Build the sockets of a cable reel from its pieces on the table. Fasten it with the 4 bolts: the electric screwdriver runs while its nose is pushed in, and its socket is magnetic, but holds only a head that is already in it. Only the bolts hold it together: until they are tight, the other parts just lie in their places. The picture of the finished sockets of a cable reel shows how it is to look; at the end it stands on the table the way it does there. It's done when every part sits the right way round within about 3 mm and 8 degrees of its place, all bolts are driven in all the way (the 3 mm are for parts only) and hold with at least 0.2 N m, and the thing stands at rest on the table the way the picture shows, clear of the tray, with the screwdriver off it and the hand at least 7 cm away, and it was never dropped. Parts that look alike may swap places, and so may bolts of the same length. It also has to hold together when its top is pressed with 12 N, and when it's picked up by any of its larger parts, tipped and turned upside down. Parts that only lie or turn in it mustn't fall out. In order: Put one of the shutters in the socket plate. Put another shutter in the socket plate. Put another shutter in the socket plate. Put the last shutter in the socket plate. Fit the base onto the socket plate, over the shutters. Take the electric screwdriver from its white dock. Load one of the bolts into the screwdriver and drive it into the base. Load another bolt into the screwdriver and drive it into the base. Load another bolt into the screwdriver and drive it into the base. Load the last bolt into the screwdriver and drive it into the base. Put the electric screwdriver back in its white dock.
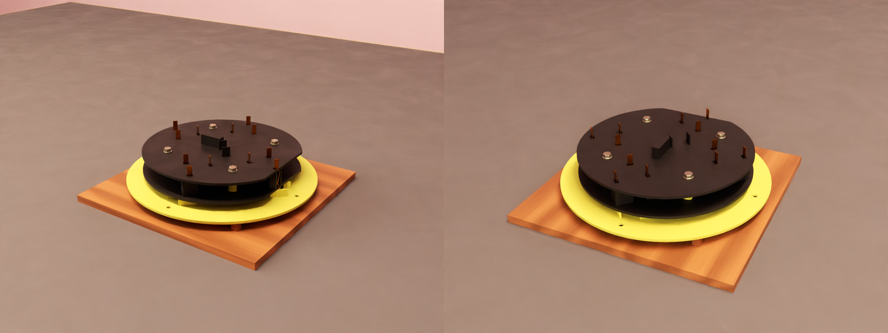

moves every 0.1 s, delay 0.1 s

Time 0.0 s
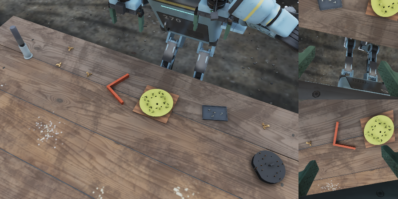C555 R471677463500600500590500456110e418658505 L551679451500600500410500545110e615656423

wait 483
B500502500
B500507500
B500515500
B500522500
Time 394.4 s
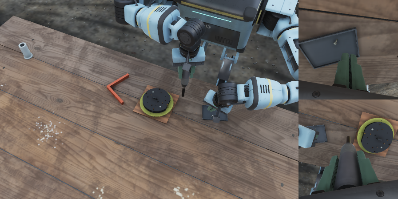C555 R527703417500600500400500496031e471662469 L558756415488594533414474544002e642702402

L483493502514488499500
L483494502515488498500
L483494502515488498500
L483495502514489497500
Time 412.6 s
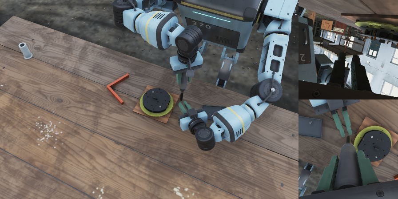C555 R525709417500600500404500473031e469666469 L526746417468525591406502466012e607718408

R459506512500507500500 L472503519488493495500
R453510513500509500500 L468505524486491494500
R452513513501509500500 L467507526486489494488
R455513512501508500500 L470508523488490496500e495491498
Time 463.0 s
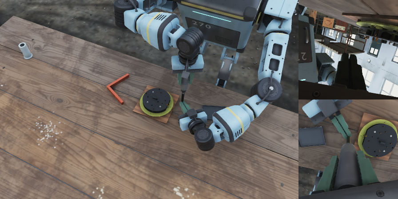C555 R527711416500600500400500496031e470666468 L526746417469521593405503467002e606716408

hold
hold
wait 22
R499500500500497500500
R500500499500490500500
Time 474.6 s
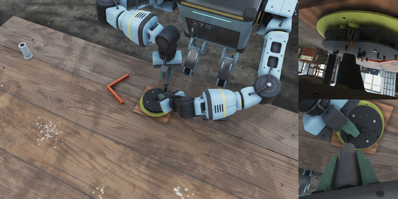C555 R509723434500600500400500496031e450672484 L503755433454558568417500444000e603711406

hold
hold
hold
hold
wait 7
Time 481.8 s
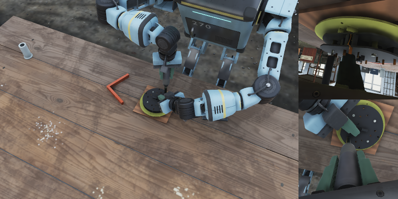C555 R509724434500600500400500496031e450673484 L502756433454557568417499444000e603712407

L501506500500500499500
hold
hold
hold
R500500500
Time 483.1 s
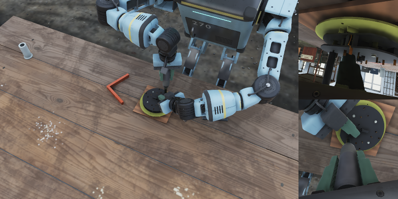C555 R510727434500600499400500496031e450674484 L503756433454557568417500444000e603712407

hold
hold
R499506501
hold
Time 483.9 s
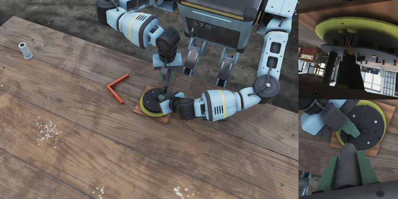C555 R509727434500600499400500496031e450674484 L503756433454557568417500444000e603712407

hold
hold
hold
R499506501
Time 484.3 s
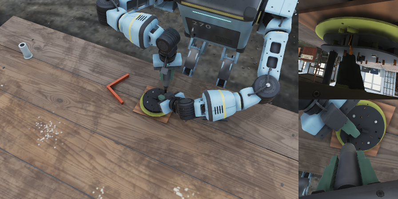C555 R510727434500600499400500496031e450674484 L503756433454557568417500444000e603712407

hold
R500506500
hold
hold
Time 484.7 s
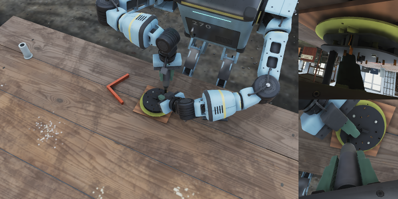C555 R510727434500600499400500496031e450675484 L503756433454557568417500444000e603712407

hold
R499506500
hold
hold
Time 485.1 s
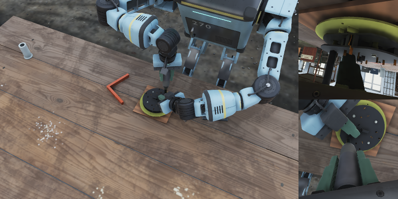C555 R509727434500600499400500496031e450675484 L503756433454557568417500444000e603712407

hold
hold
hold
R500506500
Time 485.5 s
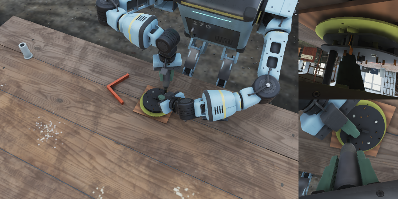C555 R509727434500600499400500496031e450675484 L503756433454557568417500444000e603712407

hold
hold
hold
hold
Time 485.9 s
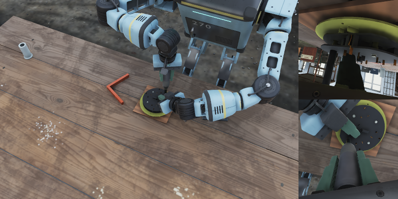C555 R510727434500600499400500496031e450675484 L503756433454557568417500444000e603712407

hold
hold
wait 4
R500504501
R500502501
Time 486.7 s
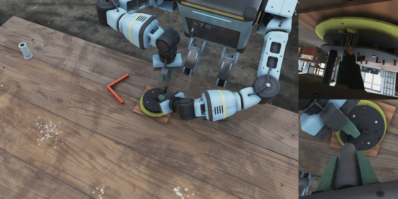C555 R509727434500600499400500496031e450675484 L503756433454557568417500444000e603712407

R500498501
R500494501
R500490501
R500485500
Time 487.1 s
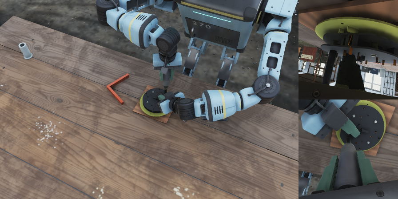C555 R510726434500600499400500496031e450674484 L503756433454557568417500444000e603712407

R500487500
R500491500
R499494499
R499496499
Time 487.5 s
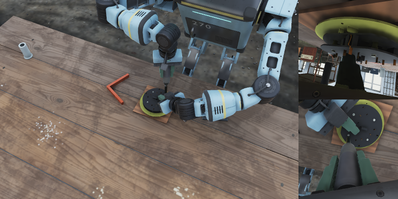C555 R510721435500600500400500496031e450672484 L503756433454557568417500444000e603712407

hold
hold
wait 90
R500499500 L501505500
R500494499 L500502500
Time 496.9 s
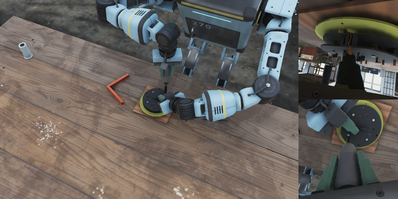C555 R509720434500600500400500496031e450671484 L503756433454557568417500444000e603712407

R500489499 L501499500
R500484500 L502492500499500499500
R500481501 L504484498498500499500
R500483500 L511480494496500498500e510480491
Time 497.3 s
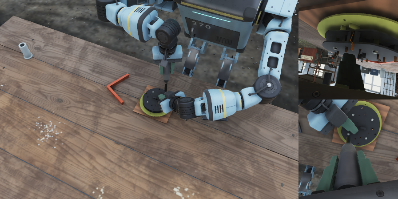C555 R509715434500600500400500496031e451669484 L503754433455558568417500444000e603711406

R500487500 L521481490494500496500
L532485483491500494500
R500498500 L541489479488500492500
L546490477487500491500e534468490
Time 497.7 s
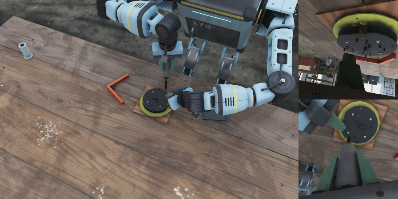C555 R509711434500600500400500496031e451667484 L514747427459569560417500444000e611701402

L549491476486501491500
L550492474486501491500
L551494474486500490500
L550495473486500490500e532474500
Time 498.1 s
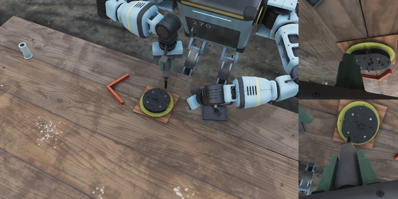C555 R509711434500600500400500496031e451666484 L536743416470584544417500444000e627689399

L550498473485501490500
L551500473485501490500
L552501473486500490500
L551502474486500490500e530487508
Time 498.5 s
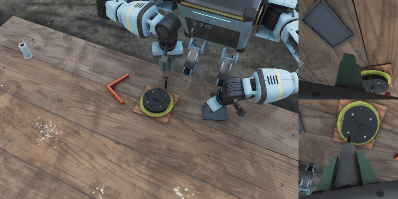C555 R509711434500600500400500496031e451667484 L558742405483596524417499444000e642680400

L549502475486500490500
L542502477487500491500
L534503482490500493500
L523500487493500495500
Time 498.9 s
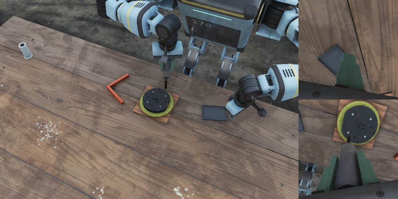C555 R509711434500600500400500496031e451666484 L578743395496600505417500444000e655676404

L514500492496500497500
L506500496498500498500
hold
hold
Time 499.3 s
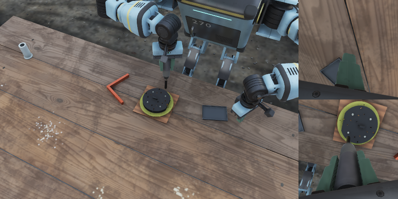C555 R509711434500600500400500496031e451666484 L584743392500600500417500444000e659675406

hold
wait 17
B500498500
B500495500
B500493500
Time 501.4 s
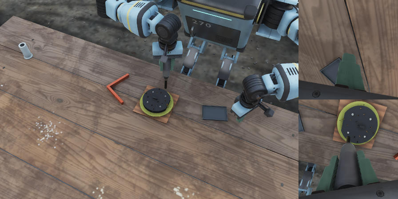C555 R509711434500600500400500496031e451666485 L583743392500600500417500444000e658675406

B500491500
B500489500
B500486500
B500484500
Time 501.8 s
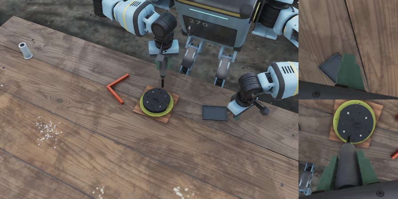C555 R505711436500600500400500496031e447666486 L579743394500600500417500444000e655675407

B500482500
B500480500
B500478500
B500477500
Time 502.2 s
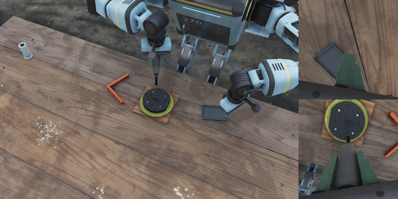C555 R498711440500600500400500496031e440666490 L572743398500600500417500444000e648675411

B500475500
B500473500
B500471500
B500469500
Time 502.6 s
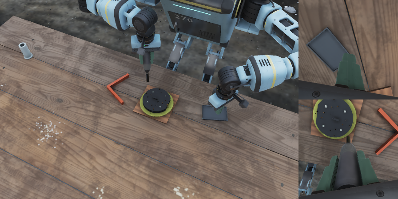C555 R487711445500600500400500496031e431666495 L562743403500600500417500444000e638675416

B500468500
B500467500
B500465500
B500464500
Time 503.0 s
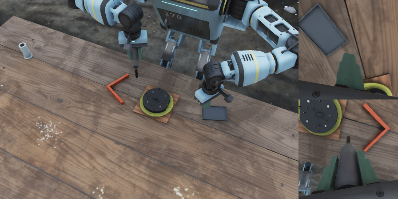C555 R475711451500600500400500496031e418666501 L549743409500600500417500444000e625675422

B500463499
B499463499
B499462500
B500461500
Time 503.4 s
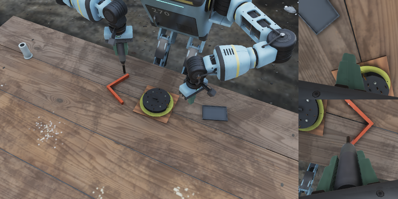C555 R460711459500600500400500496031e403666508 L534743416501600500417500444000e611675429

B500460500
B500460500
B500460500
B500460500
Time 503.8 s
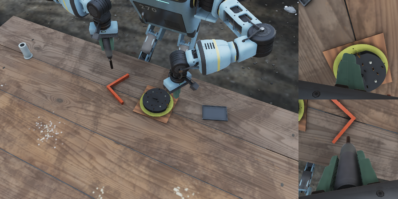C555 R444711467500600500400500496031e388666516 L518743424501600500417500444000e595675437

B500461500
B500461500
B500461500
B500461500
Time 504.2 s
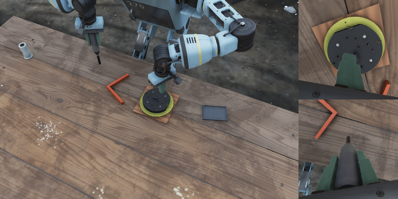C555 R428711474500600500400500496031e372666524 L503743432501600500417500444000e579675444

B500462500
B500462500
B500463500
B500465500
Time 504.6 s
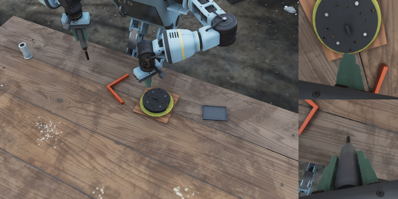C555 R413711482500600500400500496031e357666531 L487743439501600500417500444000e564675452

B500466500
L501500500 B500467500
B500468500
B500469500
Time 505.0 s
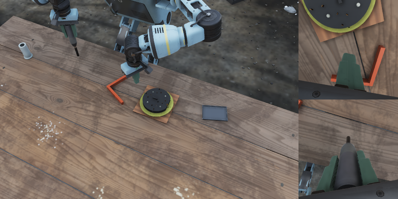C555 R400711489500600500400500496031e343666538 L474743446501600500417500444000e550675459

B500471500
B500473500
B500475499
B500477499
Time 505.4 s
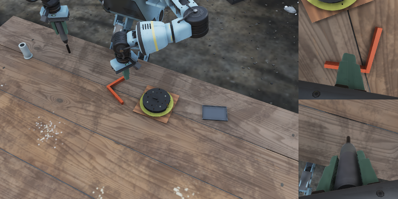C555 R388711494500600500400500496031e332666544 L463743452501600500417500444000e539675464

B500478500
B500480501
B500483500
B500485500
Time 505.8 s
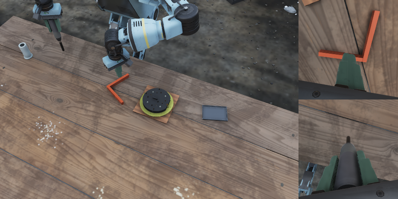C555 R380711498500600500400500496031e323666548 L454743456501600500417500444000e530675469

B500487500
B500489500
B500491500
B500493500
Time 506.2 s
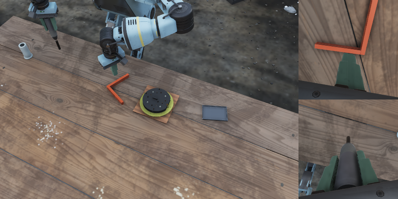C555 R375711501500600500400500496031e318666551 L449743458501600500417500444000e525675471

B500496500
hold
hold
hold
